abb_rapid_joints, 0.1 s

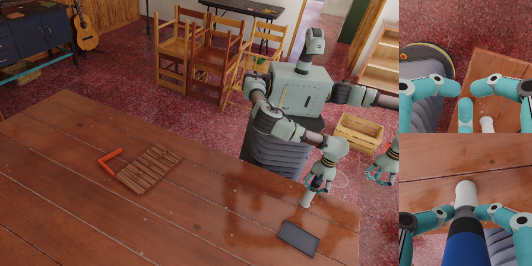R joints 99 2 -102 89 -111 94 27, 461 67 124, 1 -1 -100, -87 -50 0, 28, tips 0 -23 146, 19 10 146, -19 10 145. L joints 109 64 -107 118 -116 104 43, 417 330 161, 0 0 -100, 92 39 0, 14, tips 0 15 133, 13 -8 133, -13 -8 133. Torso joints 301. Base. Camera 1233 -444 997, -77 -1 -64, -7 99 8
T_ROB_R: MoveAbsJ [98.5,2.3,-102.2,89.5,-110.5,94.3,27.2], vmax, fine, tool0;
T_ROB_R: g_MoveTo 27.7;
T_ROB_R: Set_thumb [0.0,-22.9,146.1];
T_ROB_R: Set_index [19.0,10.0,145.7];
T_ROB_R: Set_middle [-18.8,9.7,145.3];
T_ROB_L: MoveAbsJ [108.5,63.7,-107.2,117.9,-115.6,103.6,43.5], vmax, fine, tool0;
T_ROB_L: g_MoveTo 14.3;
T_ROB_L: Set_thumb [0.0,15.2,132.5];
T_ROB_L: Set_index [12.8,-7.8,132.8];
T_ROB_L: Set_middle [-13.3,-7.7,132.5];
Set_torso [301.0];
Set_base [0.0,0.0,0.0];

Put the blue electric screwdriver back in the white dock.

T_ROB_R: MoveAbsJ [98.3,2.3,-102.3,89.7,-110.7,94.0,27.4], vmax, fine, tool0;
T_ROB_R: g_MoveTo 44.1;
T_ROB_R: Set_thumb [0.0,-28.3,146.1];
T_ROB_R: Set_index [27.2,15.6,146.2];
T_ROB_R: Set_middle [-27.5,15.8,146.3];
T_ROB_L: MoveAbsJ [108.6,63.7,-107.2,118.0,-115.6,103.7,43.5], vmax, fine, tool0;
T_ROB_L: Set_thumb [0.0,14.9,132.5];
T_ROB_L: Set_index [12.1,-7.0,132.7];
T_ROB_L: Set_middle [-13.3,-7.8,132.5];
